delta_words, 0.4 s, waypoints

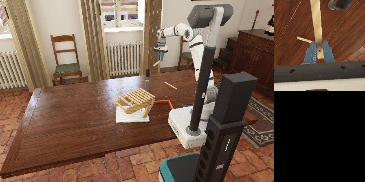R 207 570 1525, 0 100 0, -85 0 52, 15. Base. Camera 874, 0 50 86, 100 0 0

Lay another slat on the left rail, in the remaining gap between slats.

R left 119 up 6 near 85 ccw 19 close 4 B500500500
